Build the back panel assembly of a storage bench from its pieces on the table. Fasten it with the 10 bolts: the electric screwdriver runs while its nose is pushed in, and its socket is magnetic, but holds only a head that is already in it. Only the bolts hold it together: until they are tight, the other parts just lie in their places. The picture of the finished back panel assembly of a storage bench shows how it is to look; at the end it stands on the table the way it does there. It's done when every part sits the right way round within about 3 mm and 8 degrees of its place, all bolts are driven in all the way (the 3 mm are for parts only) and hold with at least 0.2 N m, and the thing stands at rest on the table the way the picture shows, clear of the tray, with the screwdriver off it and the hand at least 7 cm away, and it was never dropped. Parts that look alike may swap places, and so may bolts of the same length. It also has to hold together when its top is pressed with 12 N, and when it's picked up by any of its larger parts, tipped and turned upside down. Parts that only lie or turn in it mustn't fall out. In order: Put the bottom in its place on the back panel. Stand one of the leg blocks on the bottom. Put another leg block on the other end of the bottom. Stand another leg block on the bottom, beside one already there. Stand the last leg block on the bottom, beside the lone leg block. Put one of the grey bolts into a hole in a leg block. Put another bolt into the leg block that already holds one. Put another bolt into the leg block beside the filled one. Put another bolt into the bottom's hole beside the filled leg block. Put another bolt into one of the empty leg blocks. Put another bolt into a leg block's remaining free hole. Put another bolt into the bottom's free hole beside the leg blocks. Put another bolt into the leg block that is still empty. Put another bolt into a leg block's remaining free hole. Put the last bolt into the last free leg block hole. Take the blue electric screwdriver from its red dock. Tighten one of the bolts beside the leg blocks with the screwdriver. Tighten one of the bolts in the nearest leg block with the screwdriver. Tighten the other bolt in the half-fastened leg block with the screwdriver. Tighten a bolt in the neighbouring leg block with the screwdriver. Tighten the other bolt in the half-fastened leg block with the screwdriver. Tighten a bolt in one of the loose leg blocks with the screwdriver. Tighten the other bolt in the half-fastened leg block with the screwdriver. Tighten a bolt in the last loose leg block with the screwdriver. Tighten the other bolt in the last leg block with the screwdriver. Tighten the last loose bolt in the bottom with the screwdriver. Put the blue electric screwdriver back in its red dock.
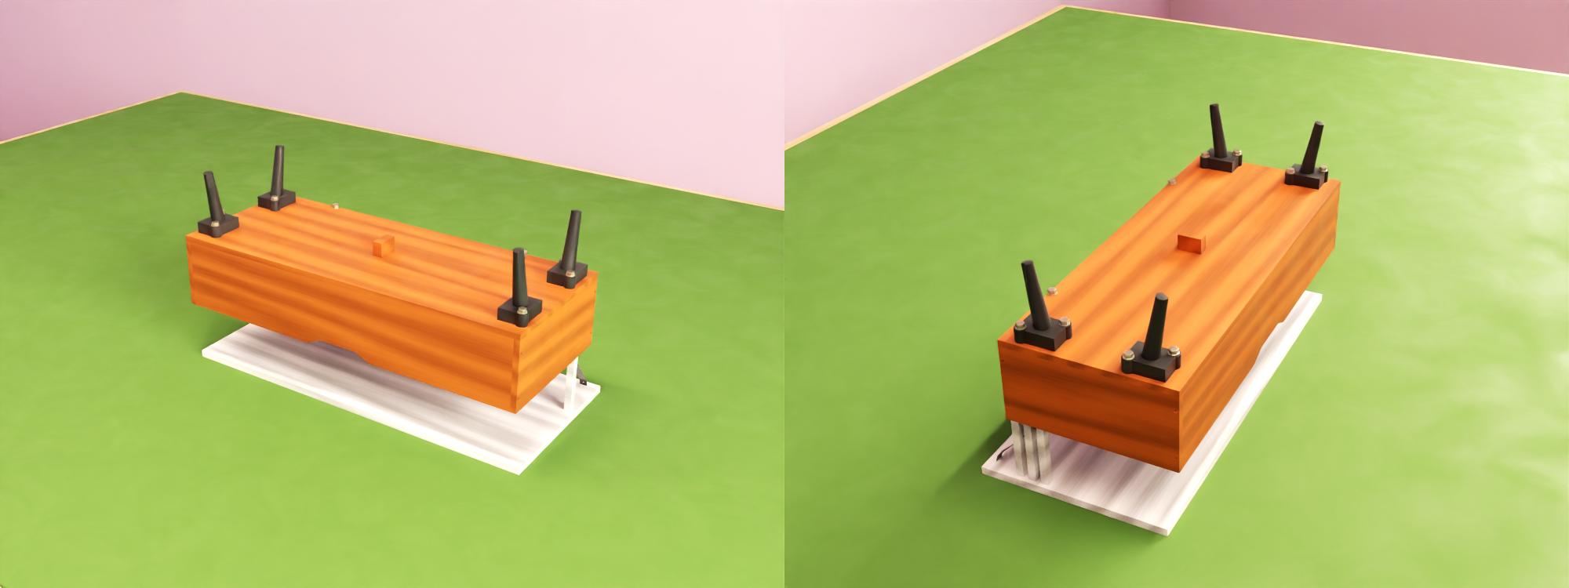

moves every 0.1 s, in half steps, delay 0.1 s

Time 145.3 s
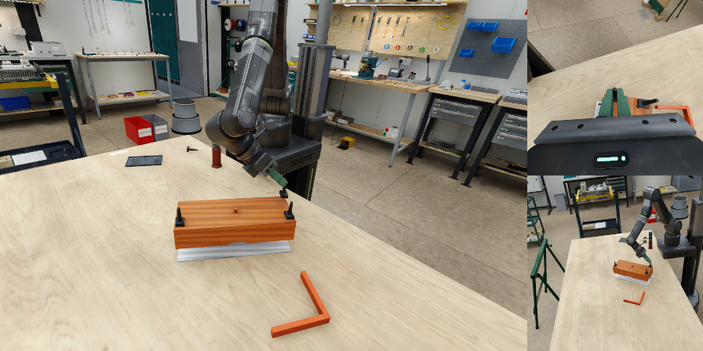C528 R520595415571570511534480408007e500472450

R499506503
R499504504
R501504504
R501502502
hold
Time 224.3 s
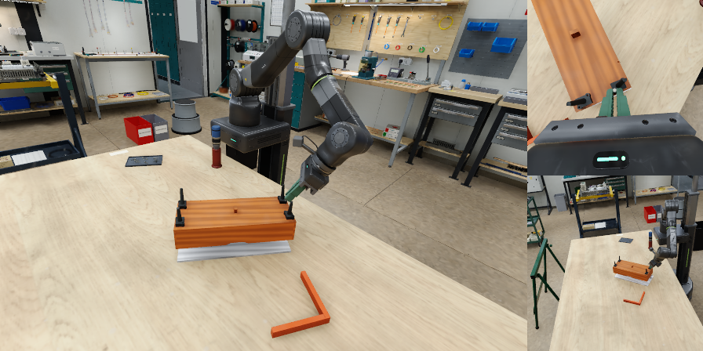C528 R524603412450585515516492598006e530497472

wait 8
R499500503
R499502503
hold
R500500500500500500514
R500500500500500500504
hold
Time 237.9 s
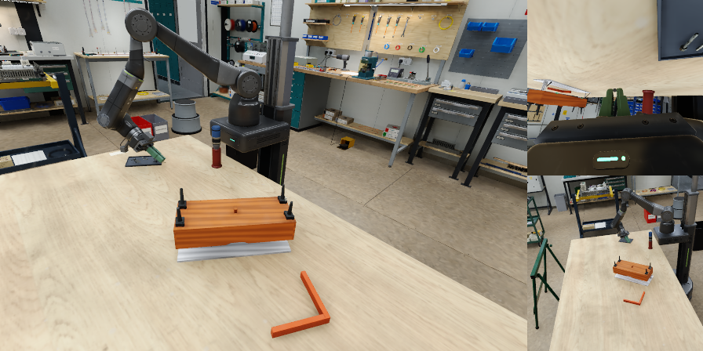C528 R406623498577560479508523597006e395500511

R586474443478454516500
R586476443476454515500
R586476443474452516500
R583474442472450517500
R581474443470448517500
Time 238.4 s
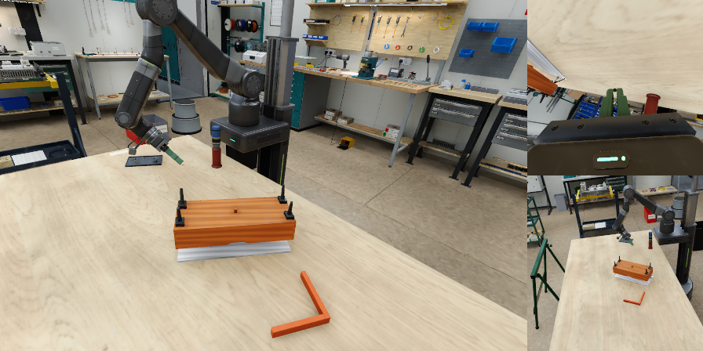C528 R429616482572570498462541583006e418487493

R580476444469448515500
R579476442468448516500
R580478444467446514500
R580478444465446515500
R580478445464448513500
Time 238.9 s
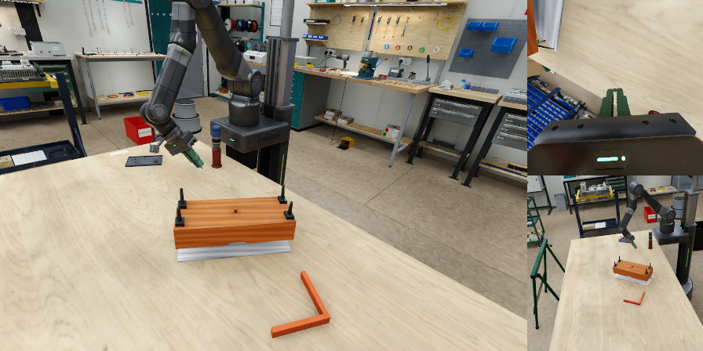C528 R452610465558581509423550539006e445475483

R580476445464448511500
R581474443464448511500
R581474441463448509500
R582478438461450510500
R581478437460452508500
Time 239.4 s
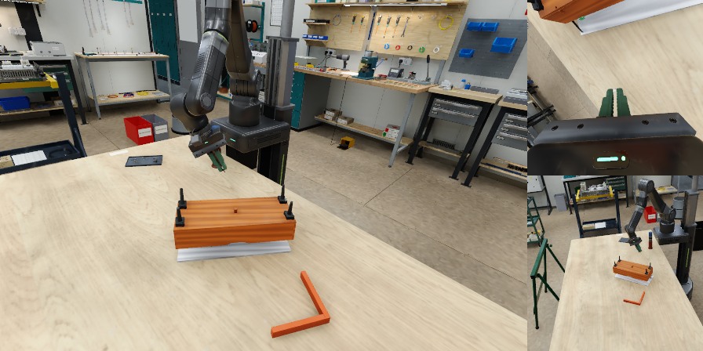C528 R476603448543590504413542473006e473466484

R584472438462452507500
R582470438462454507500
R582472438462456507500
R581472437462458507500
R583472436462460507500
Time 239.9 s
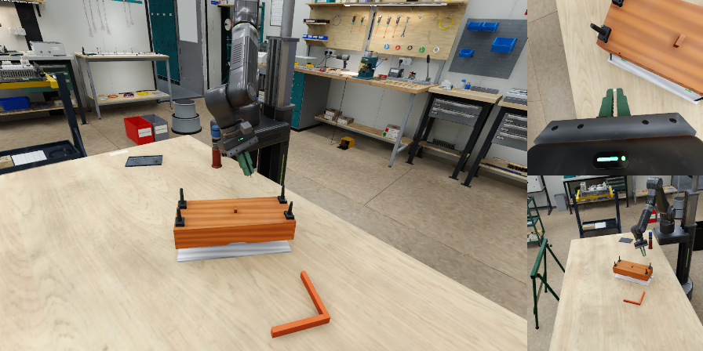C528 R497597431537592490431520431006e486464487

R573486444468466505500
R557508458478476504500
R539524471488488502500
R524530485
R511524494
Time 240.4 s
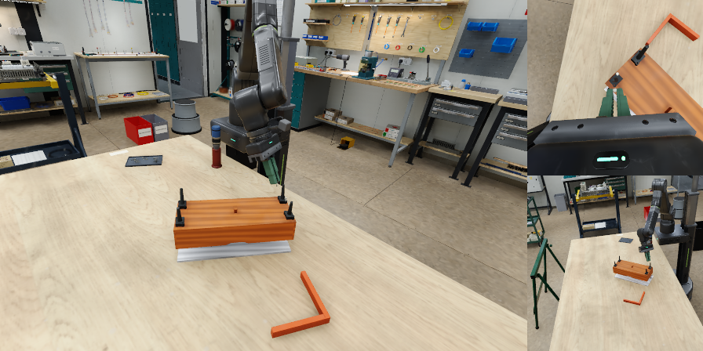C528 R515596418536591478452498412006e496466485

R502514499499500498500
R499506503
R499504503
R499504503
R499504503
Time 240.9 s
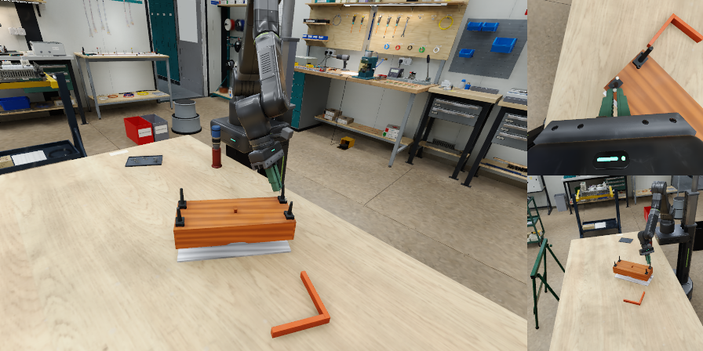C528 R517600417537590477452498412006e497469482

hold
R499500503
hold
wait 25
R499502503
R499506504
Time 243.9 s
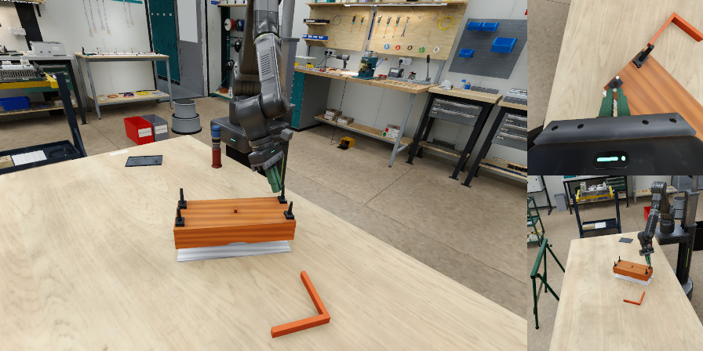C528 R517601417537590477452498412006e497470482

R499506504
R501504504
R501504504
R499504503
R499502503
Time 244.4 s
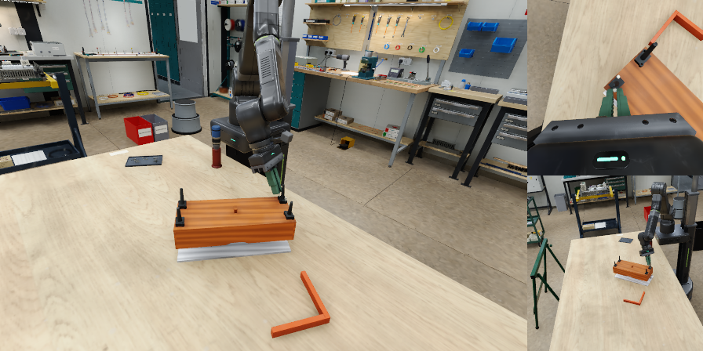C528 R517603417537590477452498412006e498471480

R499502503
hold
hold
hold
hold
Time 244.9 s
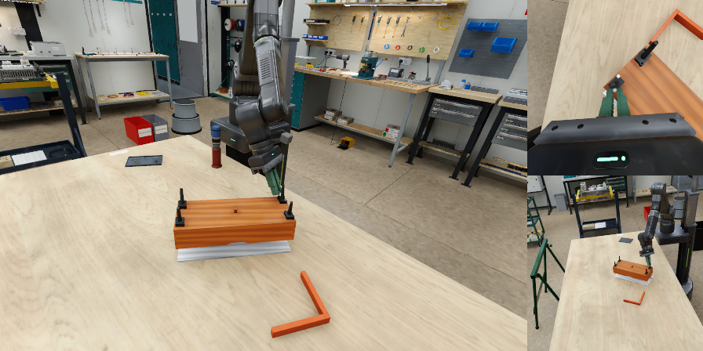C528 R517604417537590477452498412006e498471480

hold
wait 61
R501500502
hold
R501500502
R498500501
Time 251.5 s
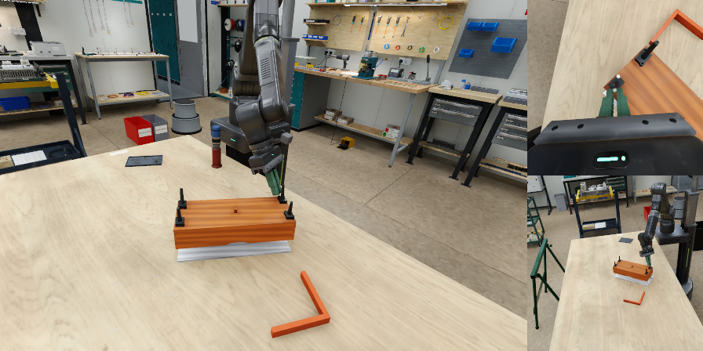C528 R517604417537590477452498412006e498471480

R498500501500500500514
R499500503500500500504
R496490506
R487472511500502500500
R468468522505508496500
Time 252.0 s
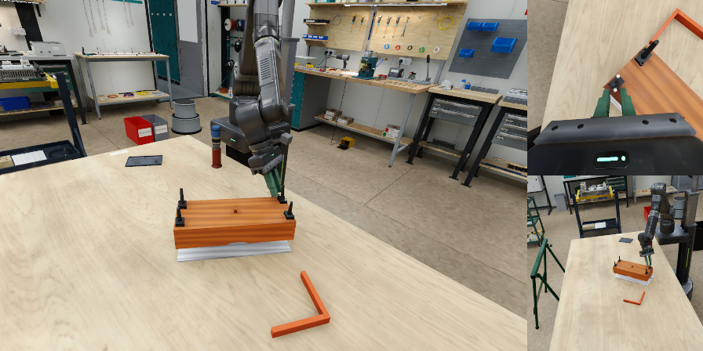C528 R516603418537590478452498412010e497469482

R444484539512516491500
R425502551517524488500
R419512557521530486500
R415516560523532487500
R415518560523530487500
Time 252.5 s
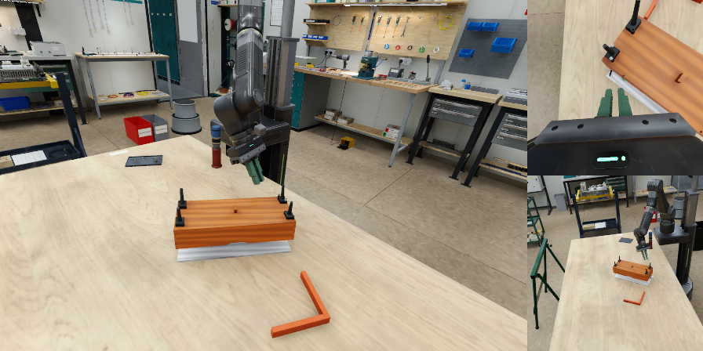C528 R501601428541589481438512423010e486466484

R415518560523530487500
R418516562523530487500
R418514562526530489500
R418514562526530489500
R419516563526530490500
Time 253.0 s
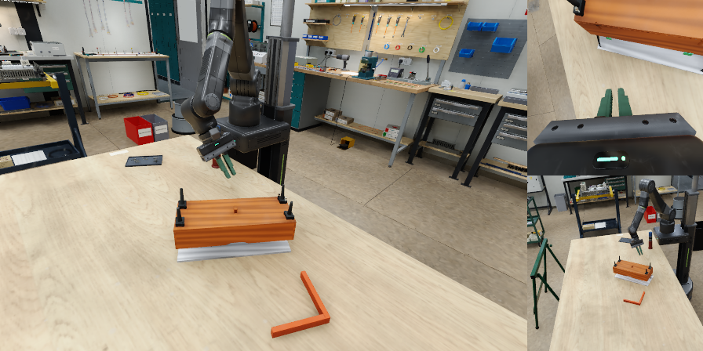C528 R475606446548587489421538452010e464469483

R419516565526528490500
R419516565526528490500
R420516561527530492500
R419514559527528492500
R419516559527528492500
